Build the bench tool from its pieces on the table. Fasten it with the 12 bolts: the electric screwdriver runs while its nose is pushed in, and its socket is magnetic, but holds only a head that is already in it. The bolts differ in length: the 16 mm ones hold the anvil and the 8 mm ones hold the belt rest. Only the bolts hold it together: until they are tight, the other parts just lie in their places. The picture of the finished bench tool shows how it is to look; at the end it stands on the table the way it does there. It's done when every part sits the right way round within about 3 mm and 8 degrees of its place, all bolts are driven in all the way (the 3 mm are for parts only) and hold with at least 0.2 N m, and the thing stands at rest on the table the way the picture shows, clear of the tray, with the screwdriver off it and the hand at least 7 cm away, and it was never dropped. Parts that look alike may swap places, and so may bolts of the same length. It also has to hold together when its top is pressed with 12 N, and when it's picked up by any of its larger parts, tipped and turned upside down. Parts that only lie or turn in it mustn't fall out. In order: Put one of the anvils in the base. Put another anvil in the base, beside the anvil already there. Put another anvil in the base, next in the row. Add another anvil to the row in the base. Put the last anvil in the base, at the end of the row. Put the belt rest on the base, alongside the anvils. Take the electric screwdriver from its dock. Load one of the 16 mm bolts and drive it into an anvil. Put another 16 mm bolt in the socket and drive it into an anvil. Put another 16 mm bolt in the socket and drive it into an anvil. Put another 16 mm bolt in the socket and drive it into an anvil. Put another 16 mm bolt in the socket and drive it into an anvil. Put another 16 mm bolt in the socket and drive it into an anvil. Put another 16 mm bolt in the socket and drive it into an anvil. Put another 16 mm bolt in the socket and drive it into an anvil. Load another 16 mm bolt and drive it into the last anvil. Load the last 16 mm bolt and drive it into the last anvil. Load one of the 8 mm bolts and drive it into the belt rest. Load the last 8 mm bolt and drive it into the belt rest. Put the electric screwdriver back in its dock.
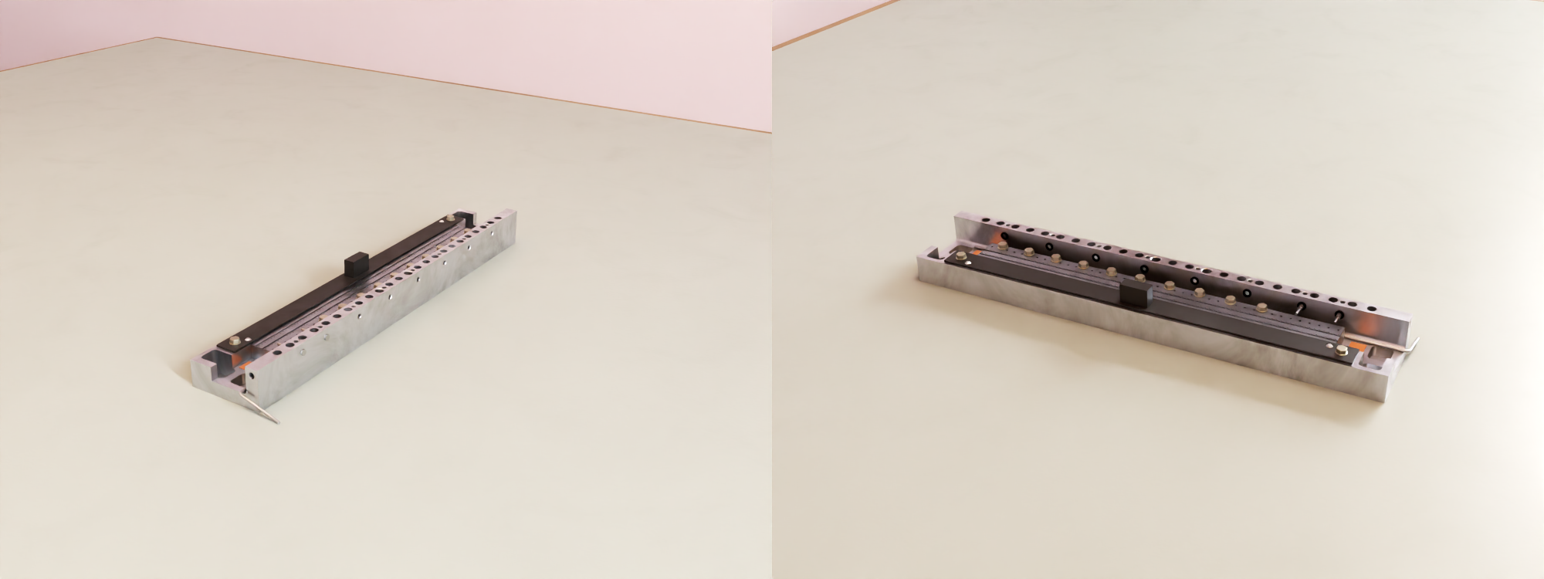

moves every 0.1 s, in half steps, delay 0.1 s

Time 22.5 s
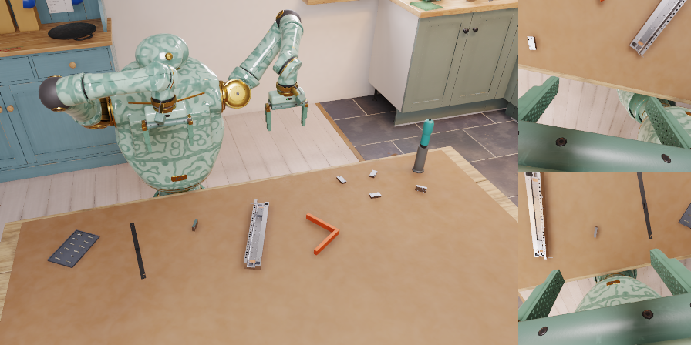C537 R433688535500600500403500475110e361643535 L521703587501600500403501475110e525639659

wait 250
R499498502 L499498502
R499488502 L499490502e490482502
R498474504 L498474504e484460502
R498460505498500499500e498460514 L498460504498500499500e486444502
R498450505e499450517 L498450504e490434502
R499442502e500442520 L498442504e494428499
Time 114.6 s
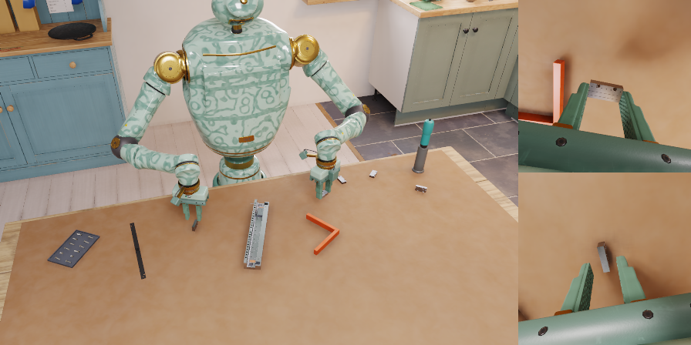C537 R441769546500600499402501518031e381720587 L552762567501600500568500573040e589717627

L399494469500466500500
L403494468500466500500e435506441
L403496468498466501500
L401500469498466501500
L397500468500466500500
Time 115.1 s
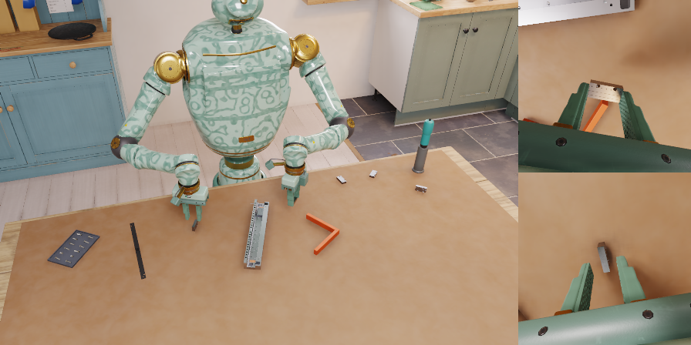C537 R441769545500600499402501518031e381720587 L524761558500600500541500591040e572720611

L399502469500468500500e413500456
L406506471498470501500
L424516475498474501500
R500498500 L460532487498486501500
L488542499499494502500
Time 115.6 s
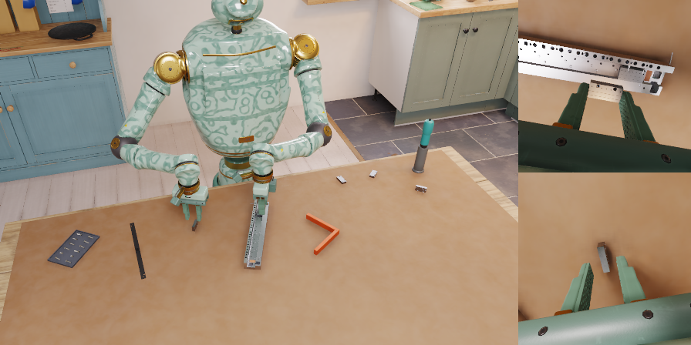C537 R441769546501600499402501518031e381720586 L499763549501600500514500599040e550719600

L501536502
L501524502
hold
L502502501
hold
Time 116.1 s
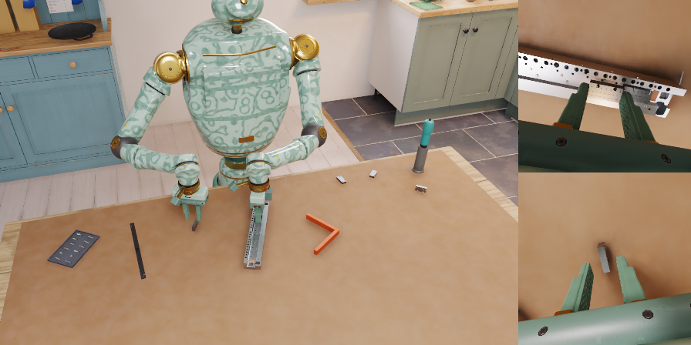C537 R441769545501600499402501518031e381720586 L497771549500600500511500599040e547721602

hold
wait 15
L499500502
L501504504498498499500
L503508505498496499500
L503508505
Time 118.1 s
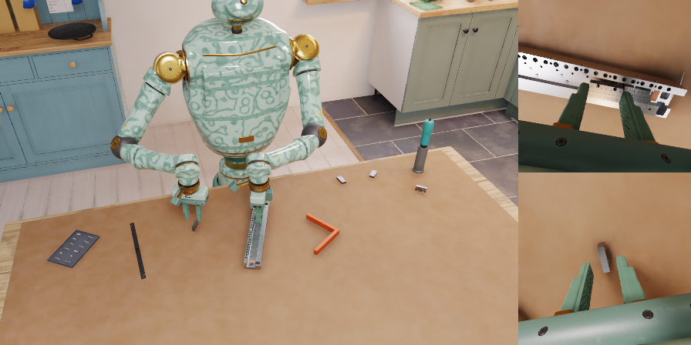C537 R441769545501600499402501518031e381720586 L497771549500600499510501599040e547722602

L501506502
L500506500
L500504500
L501502502
L503502503
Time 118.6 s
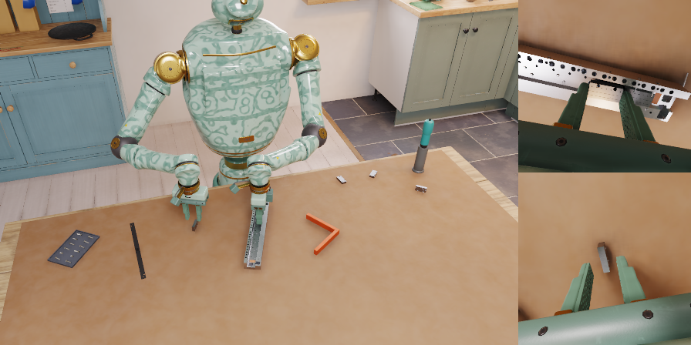C537 R441769545501600499402501518031e381720586 L498773550500600499509501600040e548722603

L503502503
L503502503
hold
hold
hold
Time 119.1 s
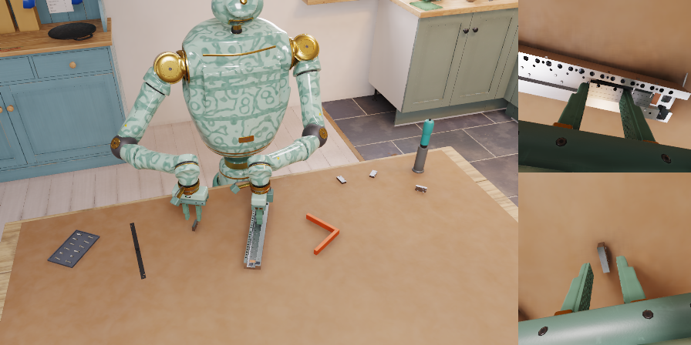C537 R441769545501600499402501518031e381720586 L498774550500600499509501600040e548723603

hold
L504500501500500500514
L504500501500500500503
hold
hold
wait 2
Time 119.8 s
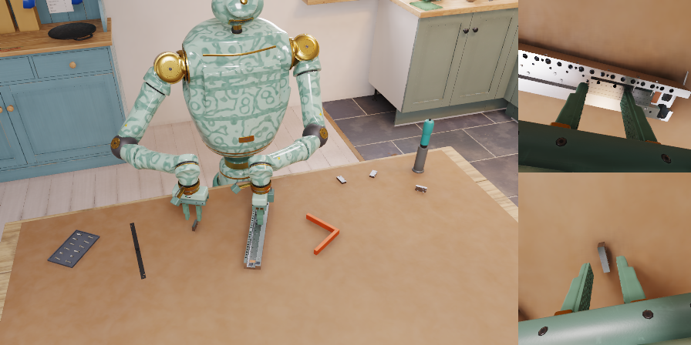C537 R441769545501600499402501518031e381720586 L499774550500600499509501600043e549723603

hold
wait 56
R499502502
R499508502
R501516502
R504524501
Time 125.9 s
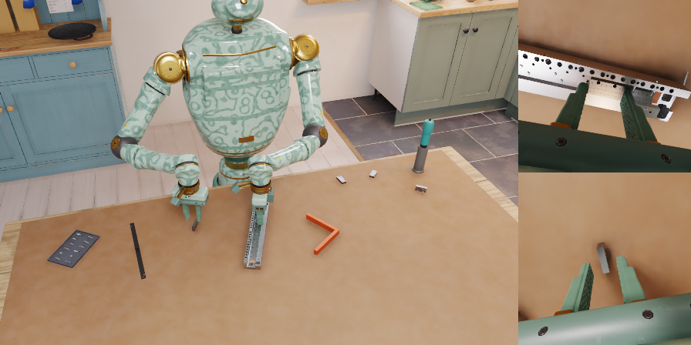C537 R441769546500600499402501518031e381720587 L499774550500600499509501600043e548723603

R502528501500502500492
R501524502
R502518501500500500496
R502512501
R501508502
